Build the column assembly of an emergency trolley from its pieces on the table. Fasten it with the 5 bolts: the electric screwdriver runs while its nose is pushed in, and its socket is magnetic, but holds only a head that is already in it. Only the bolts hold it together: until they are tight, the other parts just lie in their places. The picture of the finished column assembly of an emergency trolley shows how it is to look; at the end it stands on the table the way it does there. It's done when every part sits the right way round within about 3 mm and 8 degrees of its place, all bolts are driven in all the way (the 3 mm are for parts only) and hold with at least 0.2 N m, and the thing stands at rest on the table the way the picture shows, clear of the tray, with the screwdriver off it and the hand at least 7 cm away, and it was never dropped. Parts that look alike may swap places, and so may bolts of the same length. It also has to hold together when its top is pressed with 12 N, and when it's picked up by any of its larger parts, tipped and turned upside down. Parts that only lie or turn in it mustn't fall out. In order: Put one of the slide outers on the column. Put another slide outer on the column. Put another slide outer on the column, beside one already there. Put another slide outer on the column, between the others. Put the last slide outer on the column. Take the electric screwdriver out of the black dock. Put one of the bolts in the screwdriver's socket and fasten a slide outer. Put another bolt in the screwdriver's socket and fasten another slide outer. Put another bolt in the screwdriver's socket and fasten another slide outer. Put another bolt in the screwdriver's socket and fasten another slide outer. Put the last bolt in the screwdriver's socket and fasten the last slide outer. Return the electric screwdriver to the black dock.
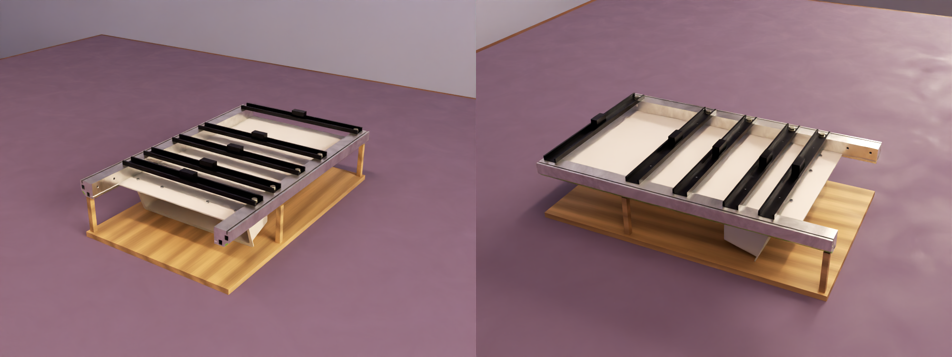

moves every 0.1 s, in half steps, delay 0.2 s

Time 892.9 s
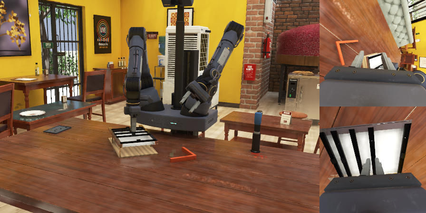C512 R467615628500600500532499405013e469497679 L532581609444561444429430494058e601489684

R464482523500502500497 L552502511517480499500
R445488534500504500507 L562500511521476497500
R426496545500504500500 L569496512522474496500
R414502553500504500500 L575496514522470496500
R408502558500504500500 L578496516522470496500
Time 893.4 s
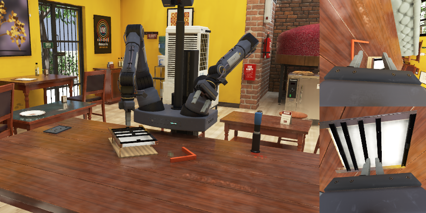C512 R458610633500600500530499405010e464493686 L547581610456571445432434469058e624505692

R410506557500506500500 L576498516522470496500
R413510556500506500500 L575496514522470496500
R409510556 L578496516524470495500
R409508556501504502500 L580496520524470495500
R412506558501506502500 L576496520522470496500
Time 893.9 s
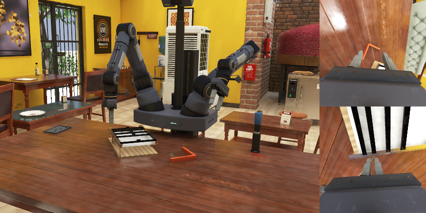C512 R434611648501600499526499403010e451492694 L568581614472583452443445439058e629514704

R411504564500506500500 L574496516522470496500
R413504560500504500500 L572498513522470496500
R413504556500504500500 L576500511524470495500
R414504551500506500500 L576500511522470496500
R410504553501506502500 L577500513522470496500
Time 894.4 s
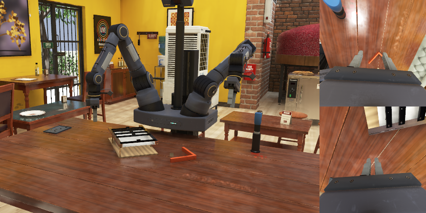C512 R410613664501600499522499402010e439493702 L589580619486593466463463415058e625512710

R409504551501504502500 L576500516524470495500e483476482
R411504546500504500500 L573498515522470496500
R410506549500506500500 L569496516521472497500
R408506554 L568498517521474497500
R405504557501504502500 L559508517518478496500
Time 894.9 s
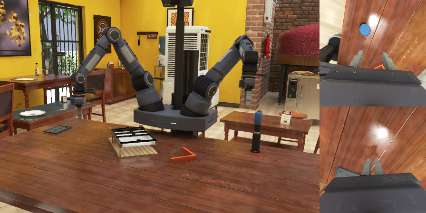C512 R383615678501600499517499401010e427499707 L611580623496599486491486401058e619504706

R411502555501506502500 L543518513514484496500
R413502554500506500500 L528520507510488498500
R411504555500504500500 L515518504
R412508557500504500500 L506516504502498499500
R418510556501504502500 L502512504
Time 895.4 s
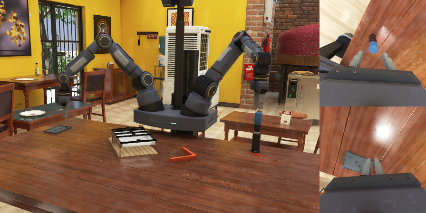C512 R358616693501600500512499401010e414509710 L623583626499600500507500400058e616500699

R429506546499504503500
R445504532498504501500
R462502522
R480502514501502502500
R493500508
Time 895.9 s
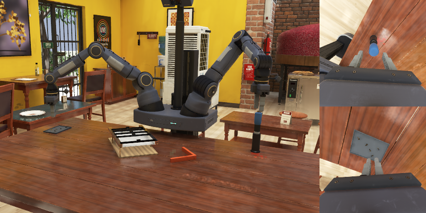C512 R338618705501600499508499400010e404520713 L623585626499600500507500400058e616500699

hold
R500498500
R500498500
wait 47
R504500503500502500500 L503506501
R504500505500506500500 L502514499
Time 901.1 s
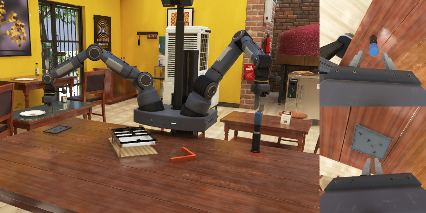C512 R336618706500600500508500400010e404521713 L623585626500600500507500400058e616500699

R507502506500514500500 L502528499
R509504505500520500500 L501542497
R512504507500526500500 L499554498
R515504508500532500500 L497560499e519508474
R515506508500536500500 L500558500
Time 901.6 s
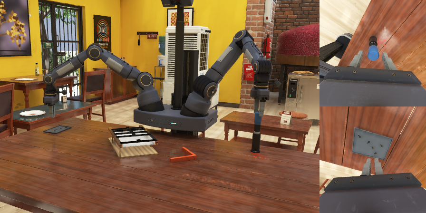C512 R338620707501600500493500400010e405520712 L623595625499600501507501400058e617500694

R515508508500536500500 L500552500
R516508510500538500500 L500538500
R516508510500538500500 L501522502500500500460
R516508510500538500500 L501510502500500500460
R515508508500536500500 L501502502500500500460
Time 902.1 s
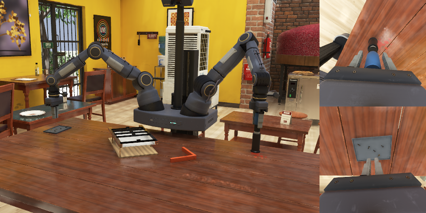C512 R342622709500600500462500408010e406518711 L623607625499600501507501400058e622503689

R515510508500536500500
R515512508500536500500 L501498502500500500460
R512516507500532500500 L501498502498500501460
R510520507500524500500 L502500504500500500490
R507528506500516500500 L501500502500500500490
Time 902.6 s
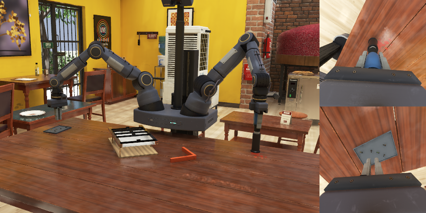C512 R345625711500600500433500426010e407517709 L623607625500600500507501400034e623504689

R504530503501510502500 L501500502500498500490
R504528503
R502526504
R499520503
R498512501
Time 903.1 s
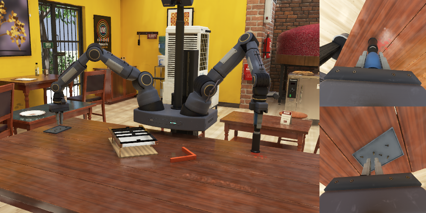C512 R347632712500600500425500434010e405521708 L623607625500600500508500400034e622503689

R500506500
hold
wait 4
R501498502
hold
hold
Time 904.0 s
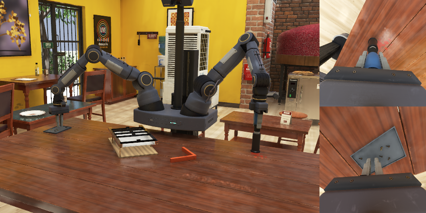C512 R346635712500600500425500434010e404523707 L623607625500600500508500400034e622503689

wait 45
R500494496500502500500 L501496502
R499486489500504500500 L501490502
R498478481500506500500 L501478502
R495474476500506500500 L503464501
R496478473500508500500 L503444501
R495486476500508500500 L503430501
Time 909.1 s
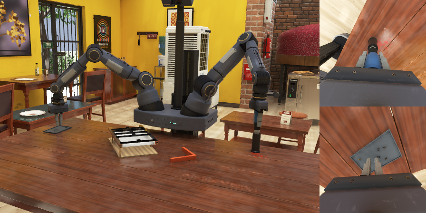C512 R346632709500600500423500437010e405522706 L623604625500600500508500400034e621503690

R498500481 L500418504
R500516491497502499500 L499414507
R502524499 L502422504
R501522502500502500500 L503436501
R501516502 L502456499
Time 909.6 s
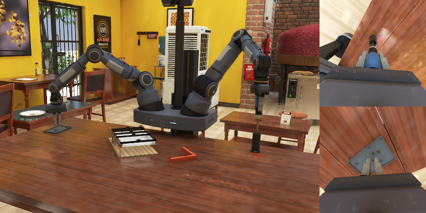C512 R345632704500600499420500440010e405523703 L623584626500600500508500400034e615498698

R501508502 L503474501
R501504502 L503486501
hold
hold
L501500502
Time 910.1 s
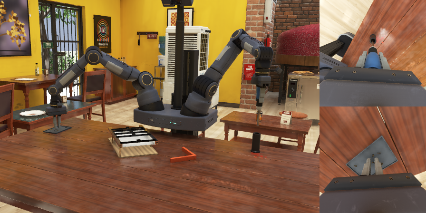C512 R345635704500600500419500441010e404525703 L623575625499600500508500400034e614498701

hold
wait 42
R500500500
R500502500
R500508500
R501512502
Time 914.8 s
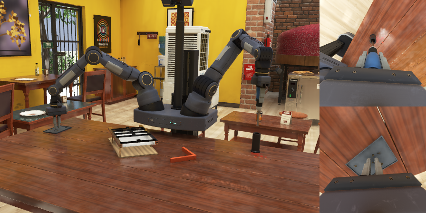C512 R345635704500600500419500441010e404525703 L623576625499600500508500400034e614498701

R500512500501498502500
R498510501
R500506500500500500500
R501502502
R501502502
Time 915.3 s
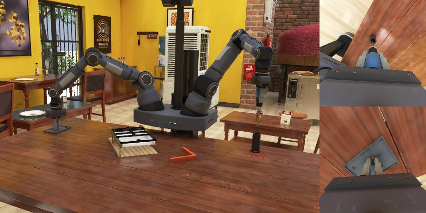C512 R345639704500600500420500440010e403527702 L623576625499600500508500400034e614498701

R501500502500500500497
hold
hold
R501500502500500500497
hold
hold
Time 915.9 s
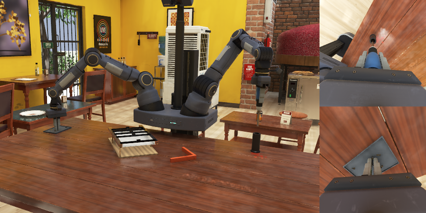C512 R345639704500600500420500440001e403528702 L623576625499600500508500400034e614498701

hold
hold
hold
R501500502500500500504
hold
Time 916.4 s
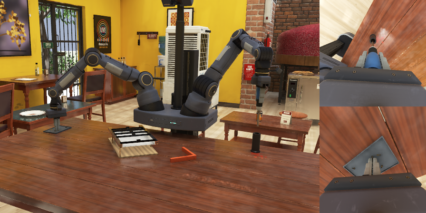C512 R345639704500600500420500440002e403528702 L623576625499600500508500400034e614498701

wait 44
R501500502500500500490
R500496500 L493498503
R500488500 L482500504503498501500e499502498
R500472500 L464500508505492502500
R503460501 L445498510506488504500
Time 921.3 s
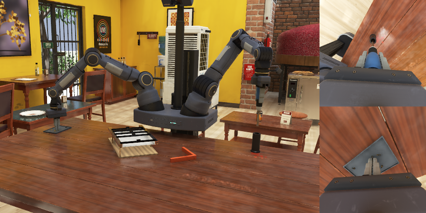C512 R345639704500600500420500440002e403527702 L623576626499600500508500400034e614498701

R514452496499498498500 L426500512507484506500
R525450488497494495500 L412504515509482505500
R545460479496492491500 L407502513509482505500
R563468469494488487500 L398500514510480507500
R577480462492486484500 L395500516511478508500
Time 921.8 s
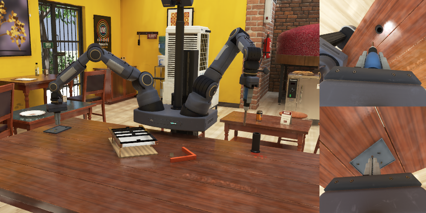C512 R349627702502600499421501438001e409518704 L603576628496600507521507403034e610495699

R586490458493484479500 L394500519511478508500
R591494453492482477500 L396498518510478507500
R591494453490482478500 L398498517510480507500
R591494453491482480500 L398502517510480507500
R592494451491482480500 L397504515508478507500
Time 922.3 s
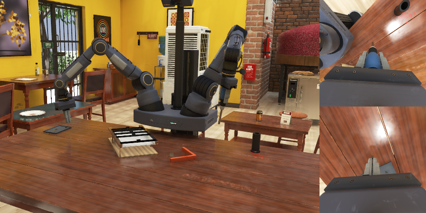C512 R371623690520598493432509427001e415510704 L574577632489598515540518410034e606492692

R594492450490480478500e516488488 L393504517509478509500
R593490452490482478500 L394500519511480508500
R593490452491482480500 L396496518510480507500
R589488454491482480500 L398492514508478507500
R592486455490482478500 L396494513509478509500
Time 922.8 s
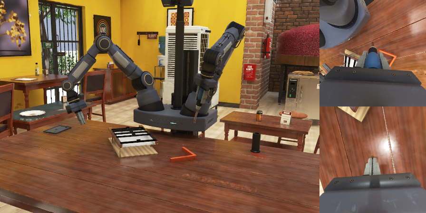C512 R396622677540591490448513415001e419507701 L545578637480596521555528422034e599488680

R588488457491482480500 L395498511511478508500
R586486458492482482500 L397502511510478507500
R584484458493484481500 L398502512510478507500
R572482464492488484500 L398500514509480509500
R560482472494490487500 L396500513509478509500
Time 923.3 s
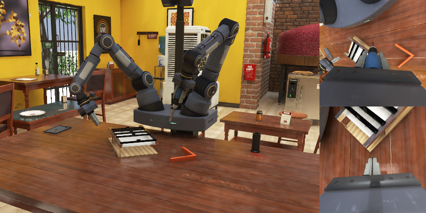C512 R418619665556583491465514407001e421506699 L520578640472593524567537436034e588485670

R540482481497494493500 L398502512510478507500e429496471
R527482487 L395502511510478507500
R515484495499500498500 L394500510509480509500
R508490498 L398496508509480509500
L399496510508478507500
